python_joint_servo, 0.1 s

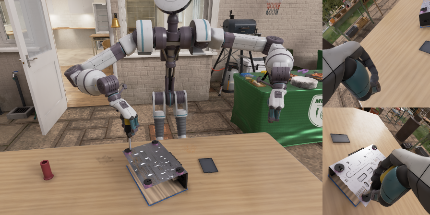R joints 28 63 -25 119 68 -64 -3, 550 -307 232, -5 -2 -100, 76 64 -5, 24, tips 20 34 152, 34 76 154, 8 80 153. L joints 60 81 -64 112 75 -44 8, 596 422 253, 0 0 -100, -91 42 0, 0, tips 24 -51 133, 28 -65 135, 9 -54 87. Torso joints 559. Base. Camera 1485 -258 782, -90 11 -42, 13 99 -1
right.servo_j([0.483, 1.106, -0.428, 2.078, 1.194, -1.122, -0.052])
right.gripper.move(0.024)
right.move_thumb(0.020, 0.034, 0.152)
right.move_index(0.034, 0.076, 0.154)
right.move_middle(0.008, 0.080, 0.153)
left.servo_j([1.054, 1.408, -1.124, 1.946, 1.308, -0.762, 0.139])
left.gripper.move(0.000)
left.move_thumb(0.024, -0.051, 0.133)
left.move_index(0.028, -0.065, 0.135)
left.move_middle(0.009, -0.054, 0.087)
torso.move(0.559)
base.move(0.000, 0.000, 0.000)

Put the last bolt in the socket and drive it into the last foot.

right.servo_j([0.482, 1.108, -0.427, 2.080, 1.196, -1.123, -0.051])
right.gripper.move(0.009)
right.move_thumb(0.023, 0.066, 0.141)
right.move_index(0.032, 0.065, 0.150)
right.move_middle(0.008, 0.063, 0.146)
left.move_thumb(0.024, -0.052, 0.132)
left.move_index(0.028, -0.064, 0.134)
